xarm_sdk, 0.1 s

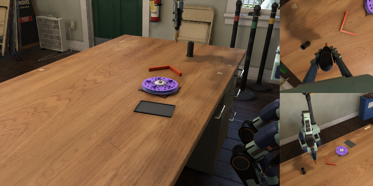R 629 -148 235, 1 -1 -100, 21 98 0, 32. Base. Camera 110 1312 509, 42 -81 -42, -89 -46 1
arm.set_servo_cartesian([629.2, -147.8, 234.6, -179.8, 0.4, 168.0])
arm.set_gripper_position(195)
base.move(0.0, 0.0, 0.0)

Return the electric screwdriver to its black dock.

arm.set_servo_cartesian([619.2, -199.0, 240.2, -179.8, 0.4, 163.1])
arm.set_gripper_position(0)
base.move(0.0, 0.2, 0.0)
